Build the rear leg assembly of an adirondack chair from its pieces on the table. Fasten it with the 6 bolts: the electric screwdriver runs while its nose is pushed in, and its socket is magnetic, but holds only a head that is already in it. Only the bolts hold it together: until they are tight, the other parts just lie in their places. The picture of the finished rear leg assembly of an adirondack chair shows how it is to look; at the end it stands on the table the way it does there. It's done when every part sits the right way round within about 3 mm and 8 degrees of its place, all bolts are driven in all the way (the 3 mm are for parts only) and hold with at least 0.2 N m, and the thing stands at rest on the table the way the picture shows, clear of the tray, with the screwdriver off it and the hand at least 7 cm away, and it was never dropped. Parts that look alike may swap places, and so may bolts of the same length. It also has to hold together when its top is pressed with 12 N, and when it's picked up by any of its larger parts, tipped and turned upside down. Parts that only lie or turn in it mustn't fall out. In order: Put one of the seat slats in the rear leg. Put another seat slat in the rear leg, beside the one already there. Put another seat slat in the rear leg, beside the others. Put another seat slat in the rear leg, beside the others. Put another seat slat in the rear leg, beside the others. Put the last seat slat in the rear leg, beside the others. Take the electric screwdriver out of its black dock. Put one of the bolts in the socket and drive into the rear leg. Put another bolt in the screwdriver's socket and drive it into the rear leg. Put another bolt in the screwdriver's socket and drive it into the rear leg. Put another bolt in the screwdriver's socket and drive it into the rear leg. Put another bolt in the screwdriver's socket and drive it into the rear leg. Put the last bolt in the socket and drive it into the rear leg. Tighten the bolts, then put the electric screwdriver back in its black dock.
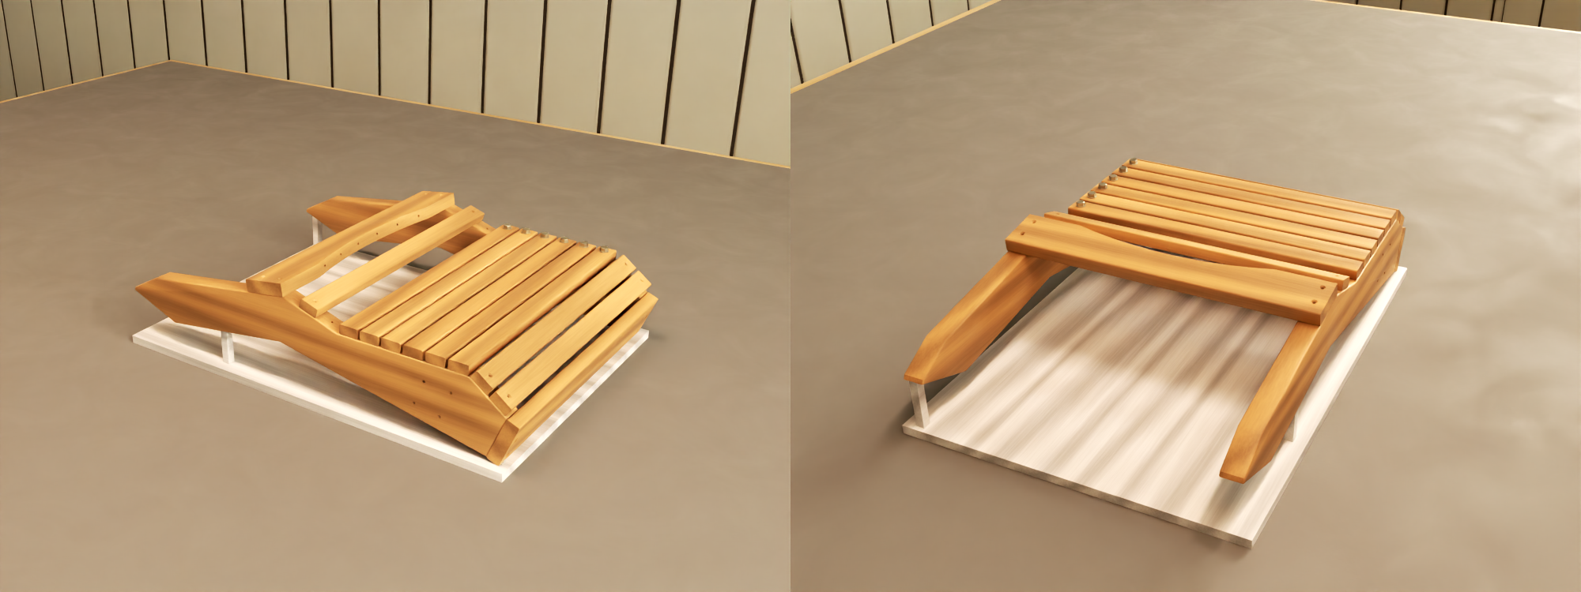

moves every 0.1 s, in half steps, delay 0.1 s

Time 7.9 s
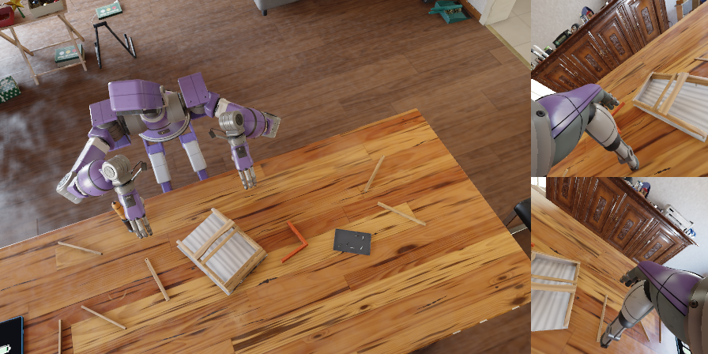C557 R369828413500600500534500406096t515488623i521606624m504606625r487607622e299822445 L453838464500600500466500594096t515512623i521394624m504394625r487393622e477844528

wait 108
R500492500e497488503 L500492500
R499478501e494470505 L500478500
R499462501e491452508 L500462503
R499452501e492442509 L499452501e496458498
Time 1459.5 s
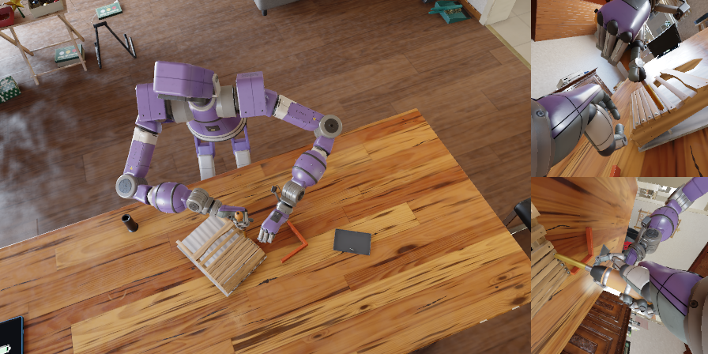C557 R457857410545538419586504551000t566596578i521531575m505528562r489527553e345842457 L472881415474589463551545573003t517466606i519440608m506456574r490460566e537831509

hold
hold
hold
hold
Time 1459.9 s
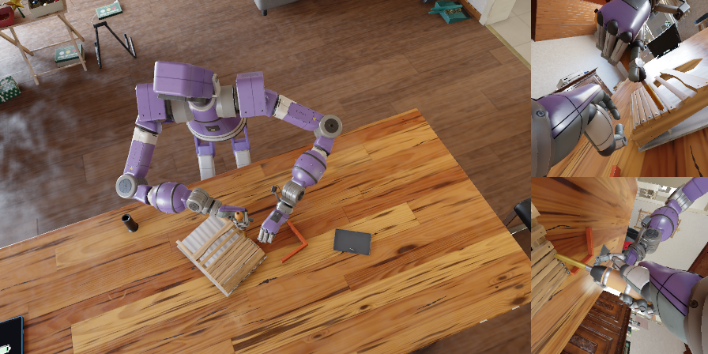C557 R457857410545538419586504551000t566596578i521531575m505528562r489527553e345842457 L472881415474589463551545573003t517466606i519440608m506456574r490460566e537831509

hold
hold
hold
hold
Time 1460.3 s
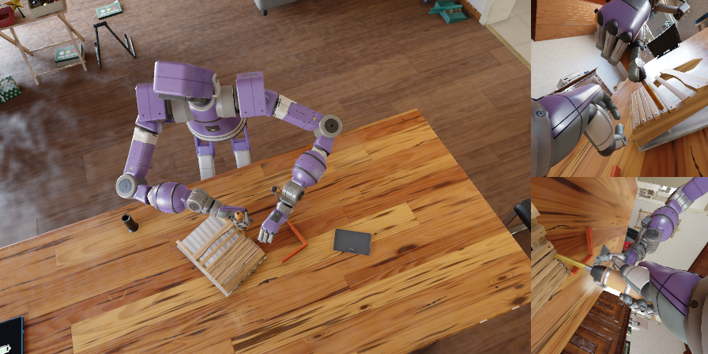C557 R457857410545538419586504551000t566596578i521531575m505528562r489527553e345842457 L472881415474589463551545573003t517466606i519440608m506456574r490460566e537831509

hold
hold
hold
hold
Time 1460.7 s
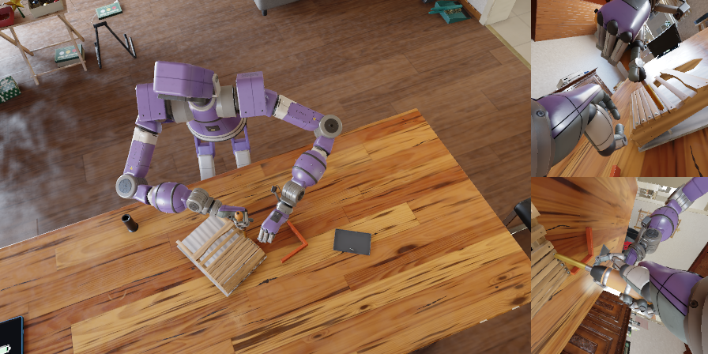C557 R457857410545538419586504551000t566596578i521531575m505528562r489527553e345842457 L472881415474589463551545573003t517466606i519440608m506456574r490460566e537831509

hold
hold
hold
hold
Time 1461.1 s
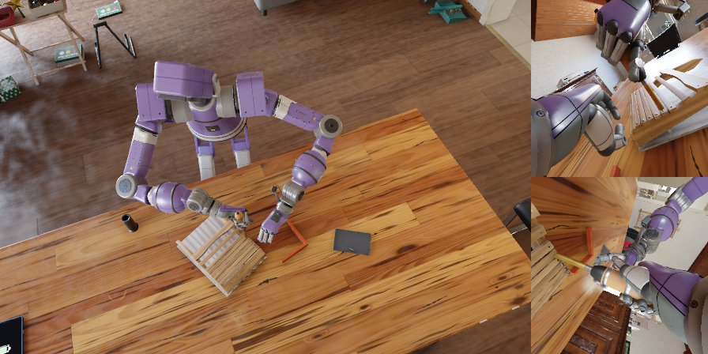C557 R457857410545538419586504551000t566596578i521531575m505528562r489527553e345842457 L472881415474589463551545573003t517466606i519440608m506456574r490460566e537831509

hold
hold
hold
hold
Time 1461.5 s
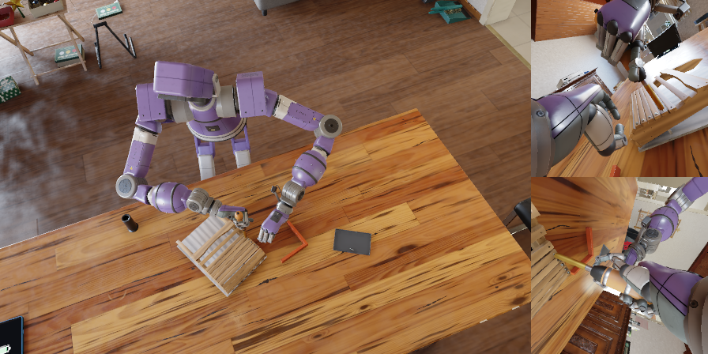C557 R457857410545538419586504551000t566596578i521531575m505528562r489527553e345842457 L472881415474589463551545573003t517466606i519440608m506456574r490460566e537831509

hold
hold
hold
hold
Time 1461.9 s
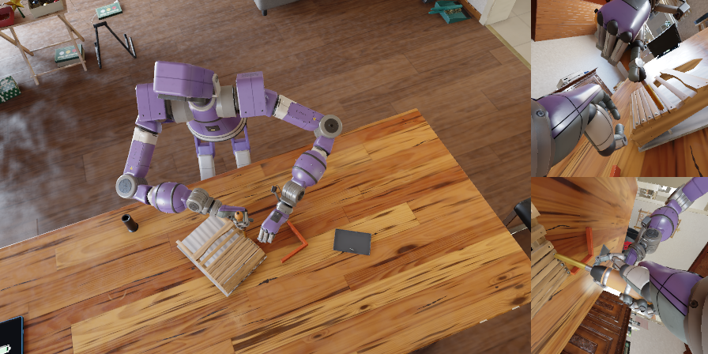C557 R457857410545538419586504551000t566596578i521531575m505528562r489527553e345842457 L472881415474589463551545573003t517466606i519440608m506456574r490460566e537831509

hold
hold
hold
hold
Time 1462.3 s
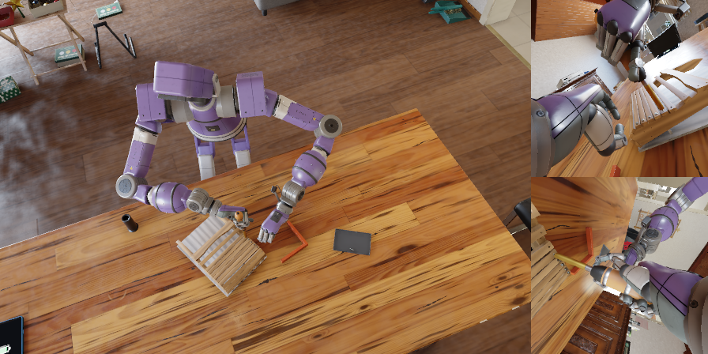C557 R457857410545538419586504551000t566596578i521531575m505528562r489527553e345842457 L472881415474589463551545573003t517466606i519440608m506456574r490460566e537831509

hold
hold
hold
hold
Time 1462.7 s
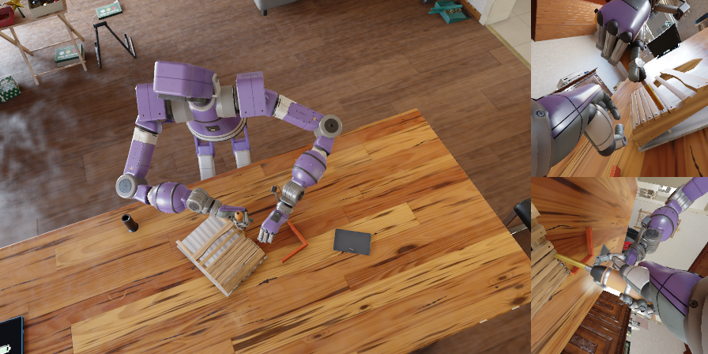C557 R457857410545538419586504551000t566596578i521531575m505528562r489527553e345842457 L472881415474589463551545573003t517466606i519440608m506456574r490460566e537831509

hold
hold
hold
hold
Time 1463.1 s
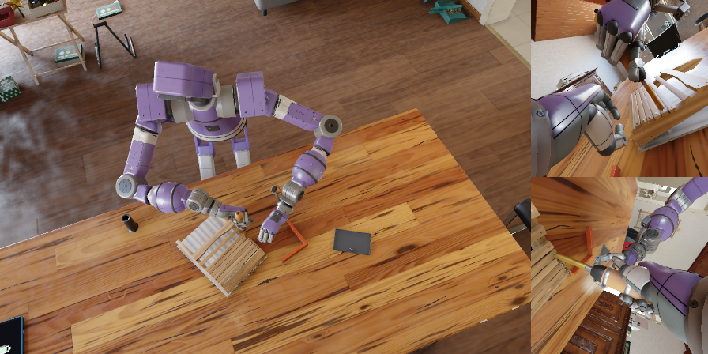C557 R457857410545538419586504551000t566596578i521531575m505528562r489527553e345842457 L472881415474589463551545573003t517466606i519440608m506456574r490460566e537831509

hold
hold
hold
hold
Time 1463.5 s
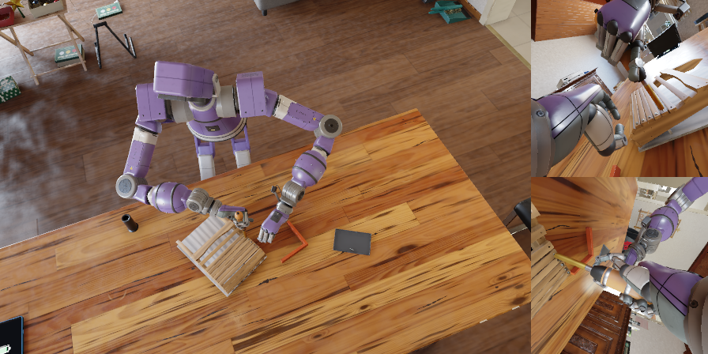C557 R457857410545538419586504551000t566596578i521531575m505528562r489527553e345842457 L472881415474589463551545573003t517466606i519440608m506456574r490460566e537831509

hold
hold
hold
R500504500
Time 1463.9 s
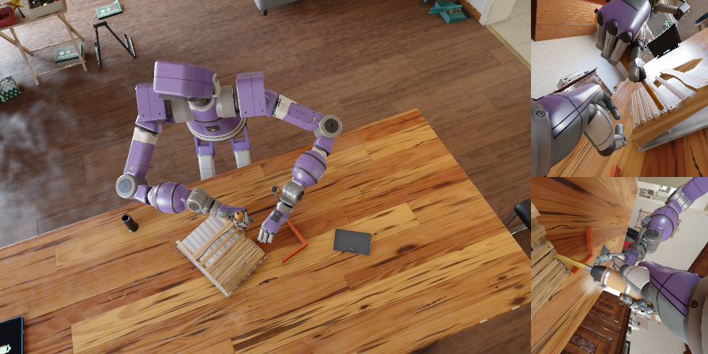C557 R457857410545538419586504551000t566596578i521531575m505528562r489527553e345842457 L472881415474589463551545573003t517466606i519440608m506456574r490460566e537831509

R500506500
R500508500
R501508499
R501508499
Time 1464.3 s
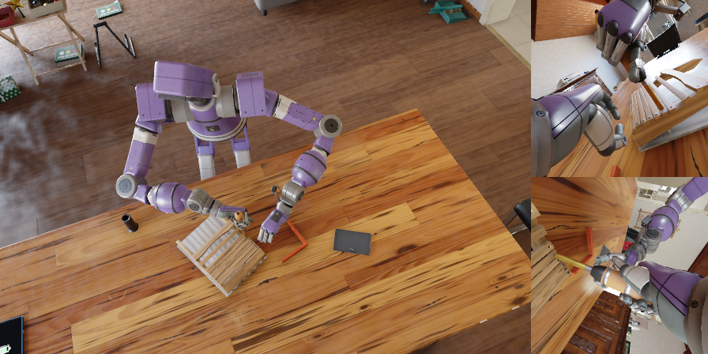C557 R457857410546538420586504551000t566596578i521531575m505528562r489527553e345842457 L472881415474589463551545573003t517466606i519440608m506456574r490460566e537831509

hold
R500508500
hold
R500508497
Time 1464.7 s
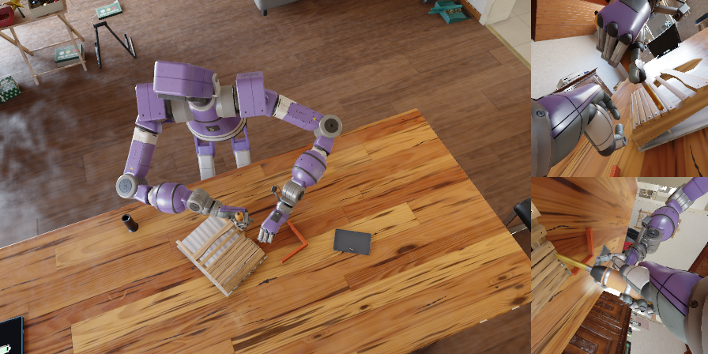C557 R457857410546539420586504551000t566596578i521531575m505528562r489527553e345842456 L472881415474589463551545573003t517466606i519440608m506456574r490460566e537831509

R500508497
hold
R500508500
hold
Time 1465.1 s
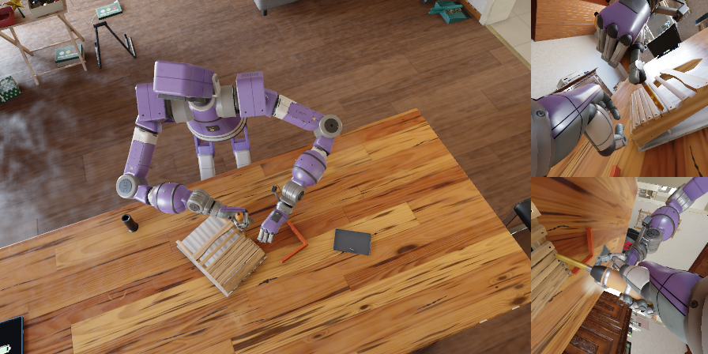C557 R457858410546539420586504551000t566596578i521531575m505528562r489527553e345842456 L472881415474589463551545573003t517466606i519440608m506456574r490460566e537831509

R499508499
R499510499
hold
hold
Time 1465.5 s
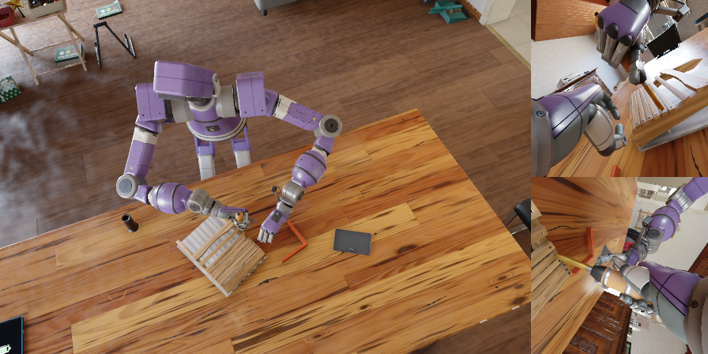C557 R457858410546539420586504551000t566596578i521531575m505528562r489527553e345842456 L472881415474589463551545573003t517466606i519440608m506456574r490460566e537831509

hold
hold
hold
hold
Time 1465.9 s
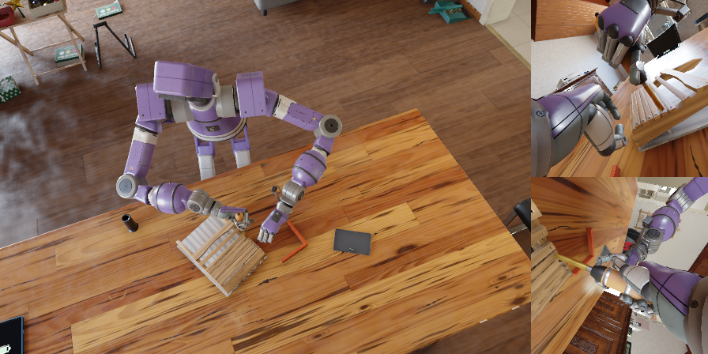C557 R457858410546539420586504551000t566596578i521531575m505528562r489527553e345842456 L472881415474589463551545573003t517466606i519440608m506456574r490460566e537831509

hold
hold
hold
Re496490496
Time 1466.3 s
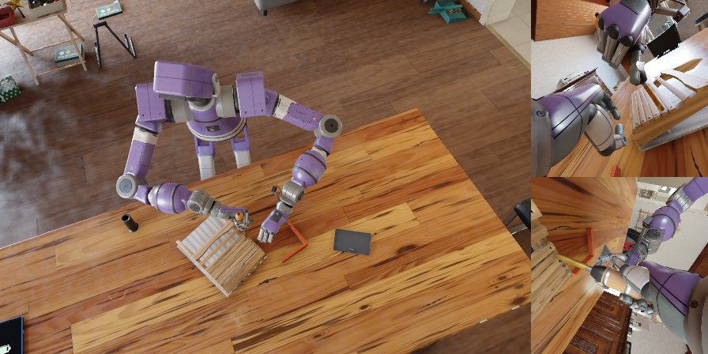C557 R457858410546539420586504551000t566596578i521531575m505528562r489527553e345842456 L472881415474589463551545573003t517466606i519440608m506456574r490460566e537831509

hold
hold
hold
hold
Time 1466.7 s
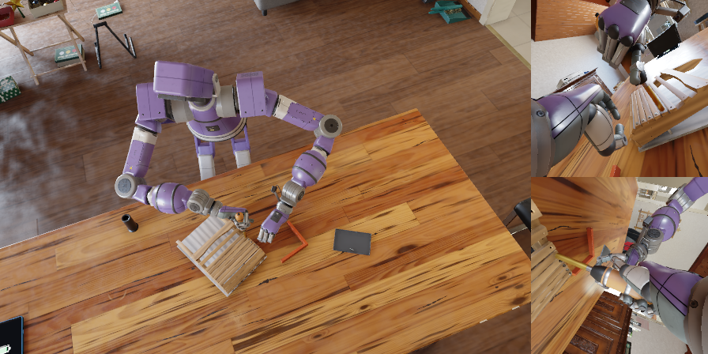C557 R457858410546539420586504551000t566596578i521531575m505528562r489527553e345840456 L472881415474589463551545573003t517466606i519440608m506456574r490460566e537831509

hold
hold
hold
hold
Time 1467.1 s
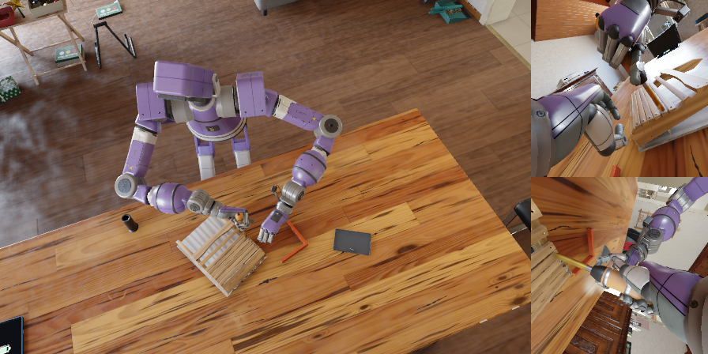C557 R457858410546539420586504551000t566596578i521531575m505528562r489527553e345840456 L472881415474589463551545573003t517466606i519440608m506456574r490460566e537831509

hold
hold
hold
hold
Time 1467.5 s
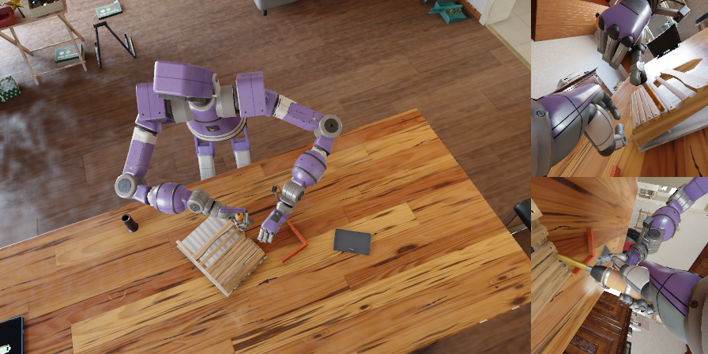C557 R457858410546539420586504551000t566596578i521531575m505528562r489527553e345840456 L472881415474589463551545573003t517466606i519440608m506456574r490460566e537831509

hold
hold
hold
hold
